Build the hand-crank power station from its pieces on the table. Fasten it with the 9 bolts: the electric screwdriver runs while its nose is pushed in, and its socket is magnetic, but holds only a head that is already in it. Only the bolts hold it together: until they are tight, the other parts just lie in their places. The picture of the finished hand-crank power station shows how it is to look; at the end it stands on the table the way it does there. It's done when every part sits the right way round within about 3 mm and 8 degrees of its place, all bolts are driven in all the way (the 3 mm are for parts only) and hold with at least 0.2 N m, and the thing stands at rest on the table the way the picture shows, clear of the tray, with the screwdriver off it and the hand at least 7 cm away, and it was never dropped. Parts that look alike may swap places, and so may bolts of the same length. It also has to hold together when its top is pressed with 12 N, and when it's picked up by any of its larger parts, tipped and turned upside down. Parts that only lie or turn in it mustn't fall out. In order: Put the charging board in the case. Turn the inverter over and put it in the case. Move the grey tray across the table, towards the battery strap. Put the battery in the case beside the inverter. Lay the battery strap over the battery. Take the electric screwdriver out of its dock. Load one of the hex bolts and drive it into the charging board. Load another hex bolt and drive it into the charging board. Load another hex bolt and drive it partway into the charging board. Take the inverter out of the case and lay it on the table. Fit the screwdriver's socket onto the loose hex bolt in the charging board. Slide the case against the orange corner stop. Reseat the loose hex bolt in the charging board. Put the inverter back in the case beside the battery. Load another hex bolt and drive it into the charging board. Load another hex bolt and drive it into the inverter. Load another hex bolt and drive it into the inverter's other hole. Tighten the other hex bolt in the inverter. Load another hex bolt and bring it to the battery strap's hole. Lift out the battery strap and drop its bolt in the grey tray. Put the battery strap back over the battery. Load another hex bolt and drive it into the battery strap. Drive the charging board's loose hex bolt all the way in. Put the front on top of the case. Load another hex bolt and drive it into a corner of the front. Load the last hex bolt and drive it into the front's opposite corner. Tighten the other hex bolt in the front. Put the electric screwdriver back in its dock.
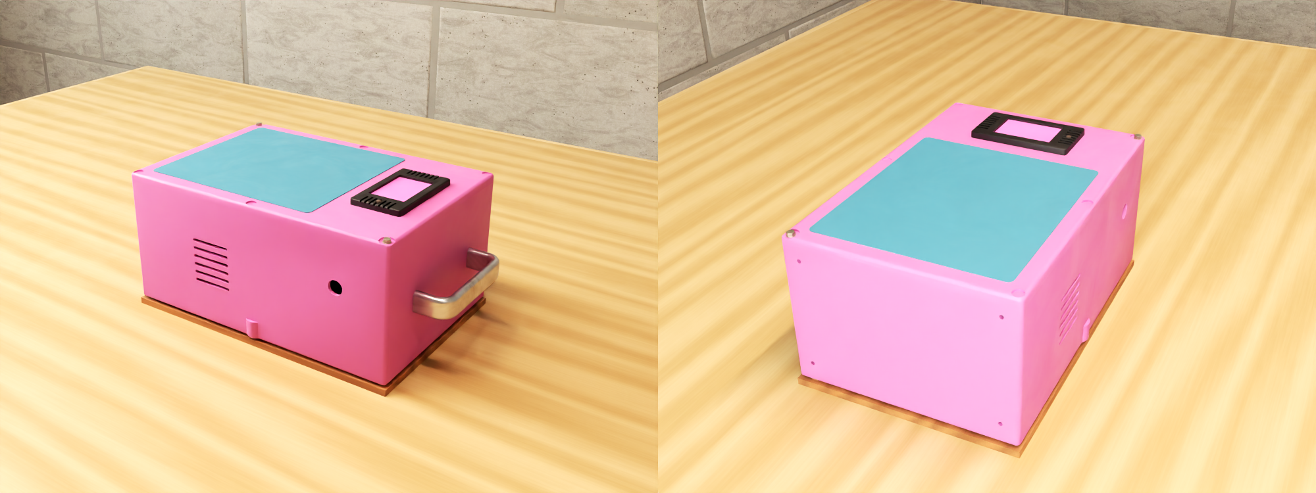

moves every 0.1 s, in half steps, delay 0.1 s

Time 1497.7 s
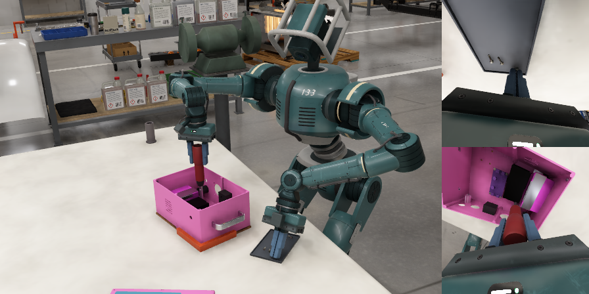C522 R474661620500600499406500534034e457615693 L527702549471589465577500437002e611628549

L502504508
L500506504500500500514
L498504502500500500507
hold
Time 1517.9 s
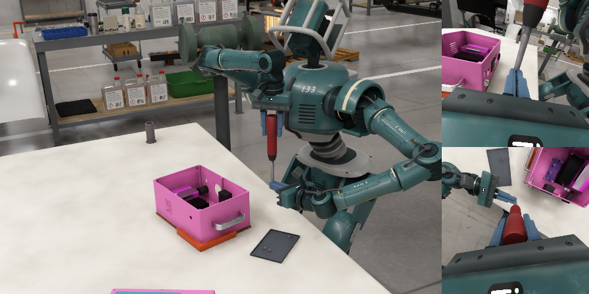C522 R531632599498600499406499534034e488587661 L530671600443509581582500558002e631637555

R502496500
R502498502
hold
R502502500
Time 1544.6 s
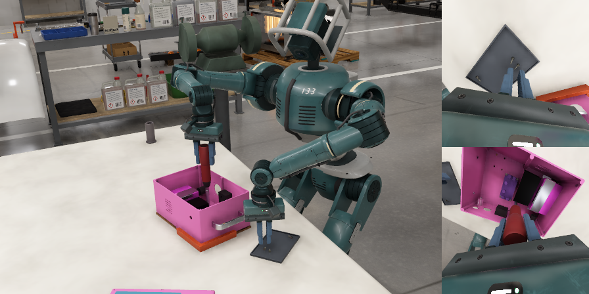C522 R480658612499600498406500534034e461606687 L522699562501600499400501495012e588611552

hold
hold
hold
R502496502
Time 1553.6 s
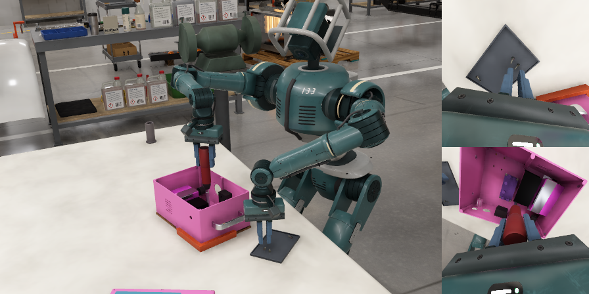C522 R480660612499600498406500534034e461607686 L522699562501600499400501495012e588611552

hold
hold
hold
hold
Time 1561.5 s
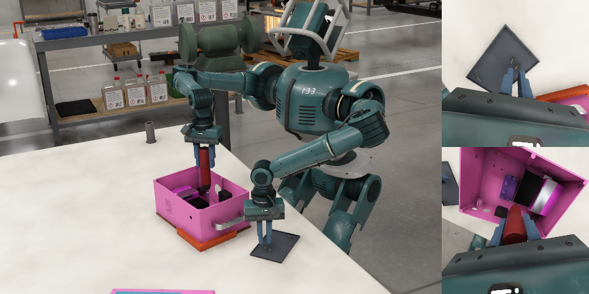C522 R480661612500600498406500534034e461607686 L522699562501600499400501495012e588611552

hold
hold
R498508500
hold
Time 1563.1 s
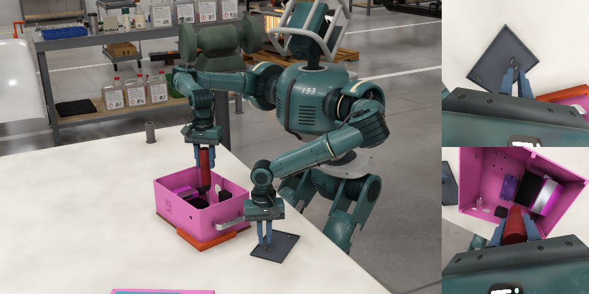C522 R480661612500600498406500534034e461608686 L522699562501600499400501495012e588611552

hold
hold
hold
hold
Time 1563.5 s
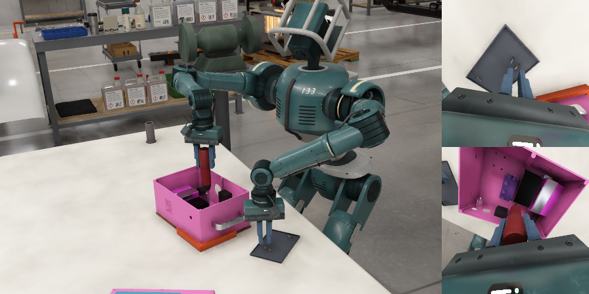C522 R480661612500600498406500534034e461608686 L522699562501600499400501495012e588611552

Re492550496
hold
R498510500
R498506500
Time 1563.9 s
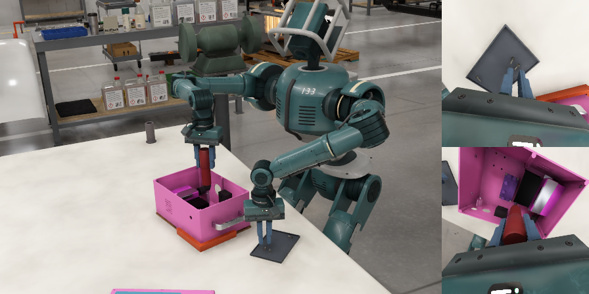C522 R480661612500600498406500533034e460614686 L522699562501600499400501495012e588612552

R500506500 L500502500
L500506500
L500510500
L498512500500502500500
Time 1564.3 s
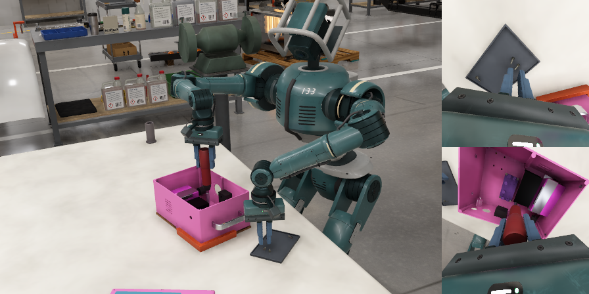C522 R480661612500600498406500533034e460614686 L522700563501600500400501495012e588612552

R498508500 L498514500
L500516500
L500514498
L500508498
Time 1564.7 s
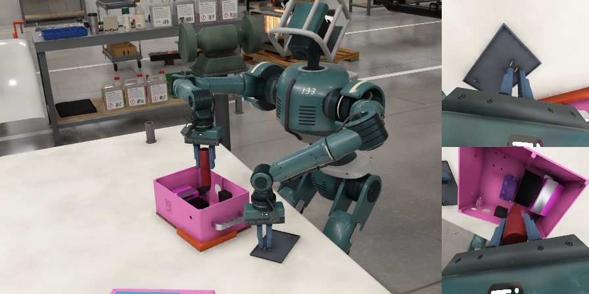C522 R480661612500600498406500533034e460614686 L522703563501600499400501496012e587613552

L500504500
hold
L498502500500500502488
hold
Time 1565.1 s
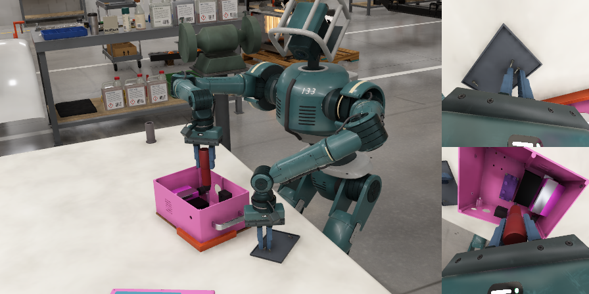C522 R480661612500600498406500533034e460614686 L522704562501600499400501496012e587614552

L500502500500500500500
R500508500
hold
hold
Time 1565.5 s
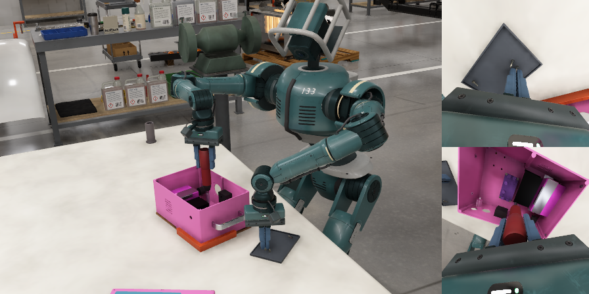C522 R480662612499600498406500533034e460614686 L522704562501600499400501496001e587614552

L498498500
L498494500
L498488500
R498508500 L500482500
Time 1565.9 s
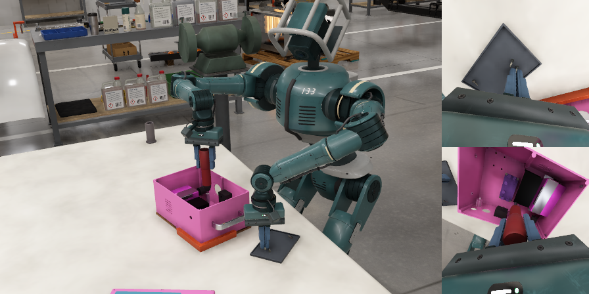C522 R480662612499600498406500533034e460614686 L521703562501600499400501496002e587614552

L500480500
L500484500
L500490500
hold
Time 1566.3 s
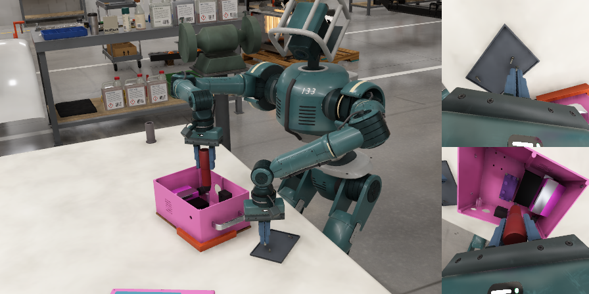C522 R480662612500600498406500533034e460614686 L521699563500600499400500496002e588612552

hold
L498500498
hold
hold
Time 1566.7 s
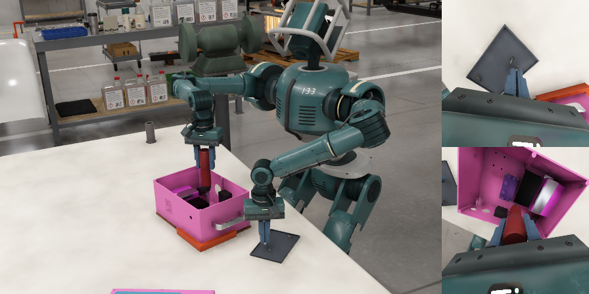C522 R480662612500600498406500533034e460614686 L521699562500600499400500496002e588612552

hold
R500508500
hold
hold
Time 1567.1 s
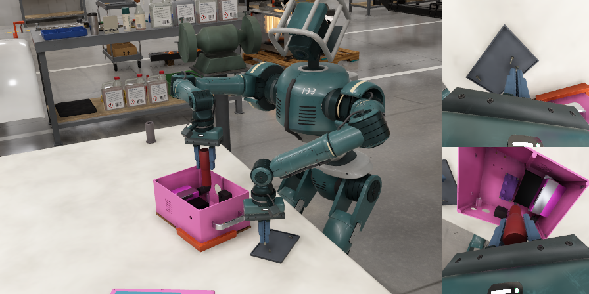C522 R480662612500600498406500533034e460614686 L521699562500600499400500496002e588612552

R498506500
hold
hold
R498508500
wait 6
Re498514498
hold
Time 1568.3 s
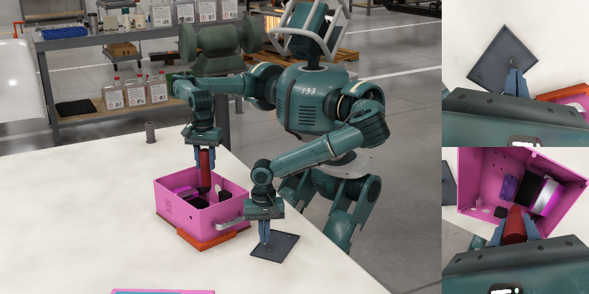C522 R480662612500600498406500533034e460614686 L521699562500600499400500496002e588612552

R500506500
R500500500
R500494500 L500500500
hold
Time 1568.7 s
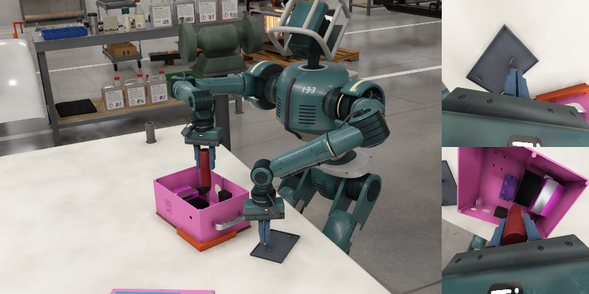C522 R480662612499600498406500533034e460615686 L521699562501600499400500496002e588611552

hold
hold
hold
hold
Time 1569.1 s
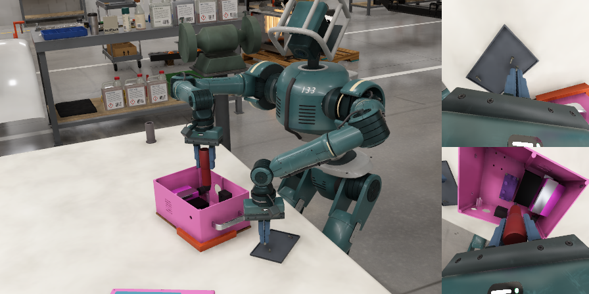C522 R480662612500600498406500534034e460615686 L521699562501600499400501496002e588611552

hold
hold
hold
R500500500
R500502500
R500506500
hold
R500508500
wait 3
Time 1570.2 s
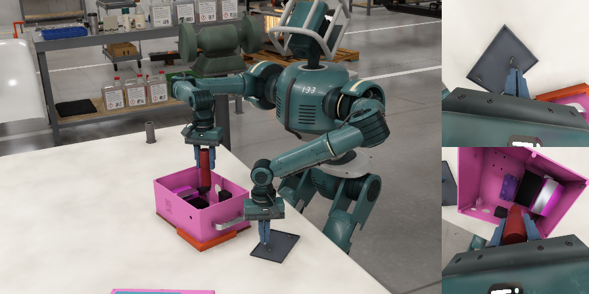C522 R480662612499600498406500534034e460615686 L521699562500600499400500496002e588611552

hold
R498508500500502500500
hold
hold
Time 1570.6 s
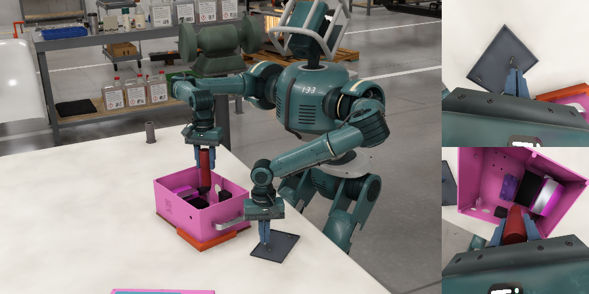C522 R480662612499600498406500533034e460615686 L521699562500600499400500496002e588611552

hold
hold
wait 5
Re500520498
hold
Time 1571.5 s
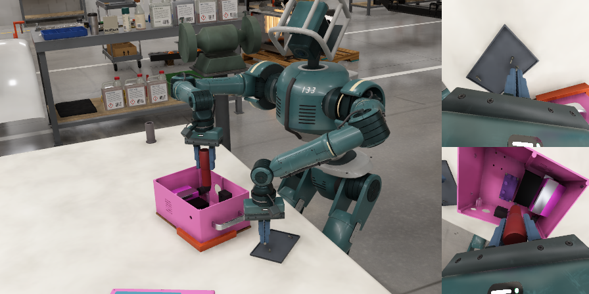C522 R480662612500600498406500533034e460616686 L521699562500600499400500496002e588611552

hold
hold
R500506498
R500502498
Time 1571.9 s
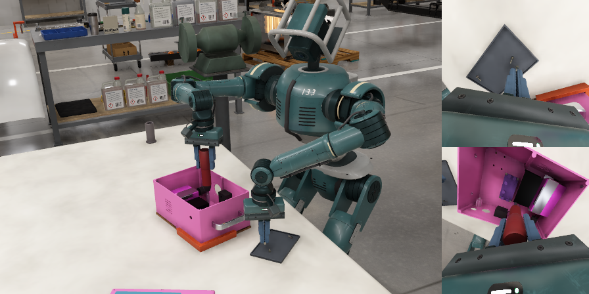C522 R480662612500600498406500533034e460618685 L521698562500600499400500496002e589612552

R500494498
R500484500
R500474504
R498462512
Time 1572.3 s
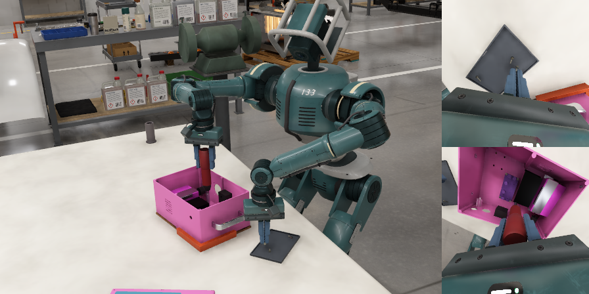C522 R480661612500600498406500533034e460617685 L521699562501600499400501496002e588612552

R491470524
R481482533
R479494533
R481504527
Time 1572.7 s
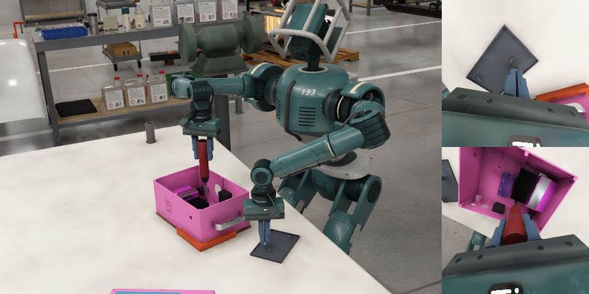C522 R478655616499600498406500533034e459615689 L521699562501600499400500496002e588612552

R489512516
R496512506
R500508502
R500502500
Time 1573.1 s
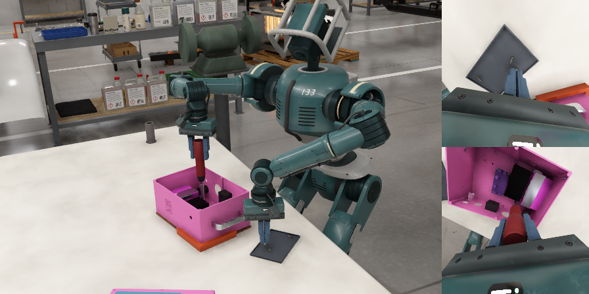C522 R475657620499600498406500533034e457616694 L521699562501600499400501496002e588612552

hold
hold
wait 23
R496500498
R494502498
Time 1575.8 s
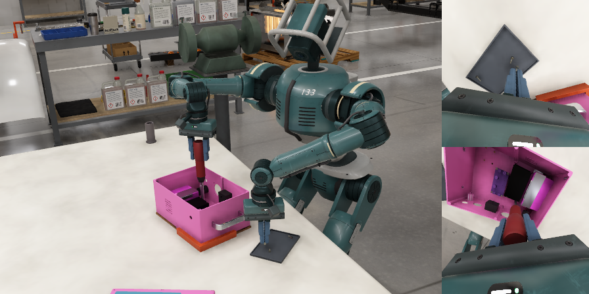C522 R475658620499600498406500533034e457616694 L521699562501600499400501496002e588612552

R496504498
R498504500
R500504502500500502500
R500506502
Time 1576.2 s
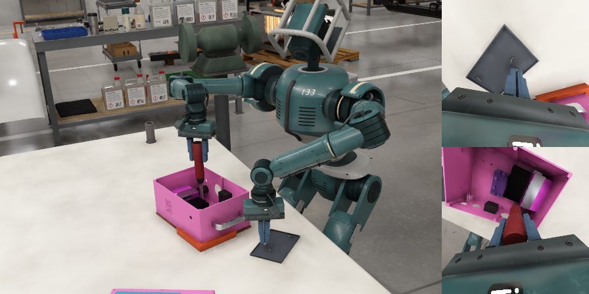C522 R474659620500600498406500533034e457617693 L521699562501600499400501496002e588612552

R498506502
R498504500
R498502500
hold
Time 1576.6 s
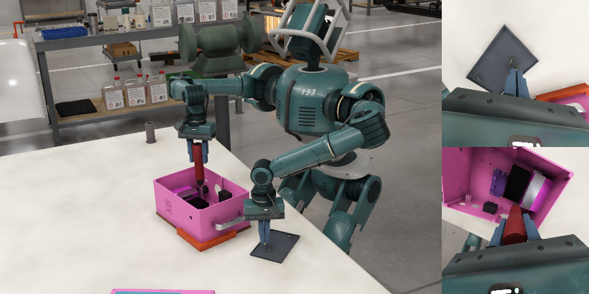C522 R474660620499600498406500533034e457618694 L521699562501600499400500496002e588612552

hold
hold
hold
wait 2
R498504500
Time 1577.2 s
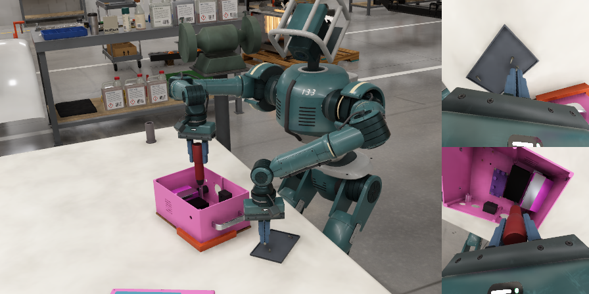C522 R474660620499600498406500533034e457618694 L521699562501600499400500496002e588612552

R498506500
hold
R498506500
hold
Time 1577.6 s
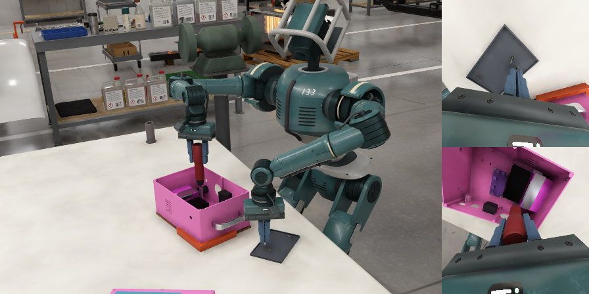C522 R474660620499600498406500533034e457618694 L521699562500600499400500496002e588612552

hold
R498506500
hold
hold
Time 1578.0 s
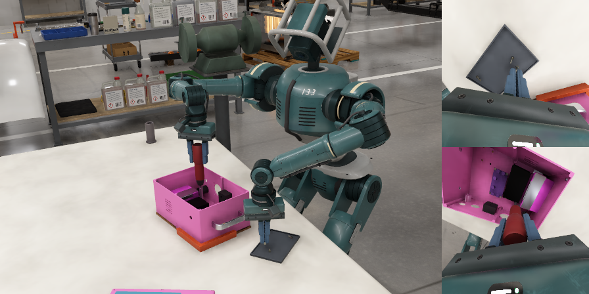C522 R474660620499600498406500533034e457618694 L521699562500600499400500496002e588612552

R498506500
R498502500
R498506500
hold
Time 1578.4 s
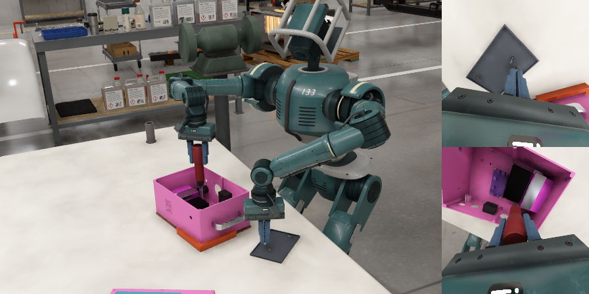C522 R474661620499600498406500533034e457618694 L521699562500600499400500496002e588612552

hold
R498506500
hold
hold
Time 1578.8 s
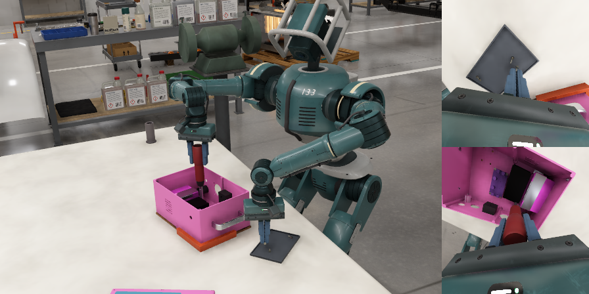C522 R474661620499600498406500533034e457618694 L521699562500600499400500496002e588612552

hold
R498506502
hold
R498506500
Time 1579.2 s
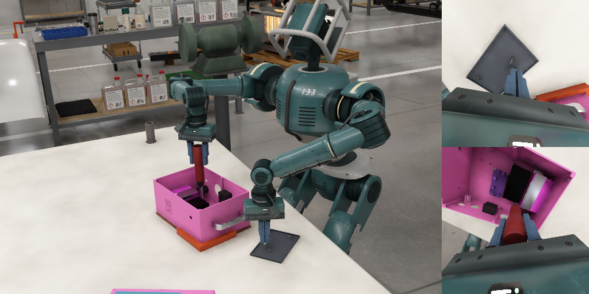C522 R474662620499600498406500533034e457618694 L521699562500600499400500496002e588612552

R498506500
hold
hold
hold
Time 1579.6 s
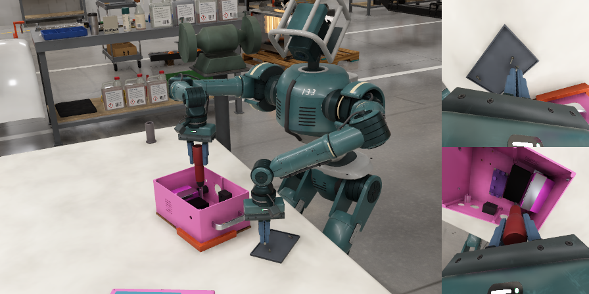C522 R474662620499600498406500533034e457618694 L521699562500600499400500496002e588612552

R498508500
hold
R498506500
hold
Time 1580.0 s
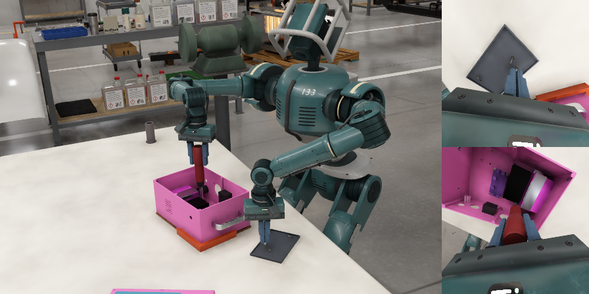C522 R474662620499600498406500533034e457618694 L521699562500600499400500496002e588612552

hold
hold
hold
R498508500
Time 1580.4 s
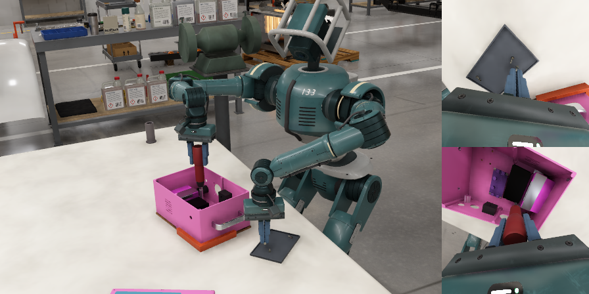C522 R474662620499600498406500533034e457618694 L521699562500600499400500496002e588612552

hold
R498506502
hold
hold
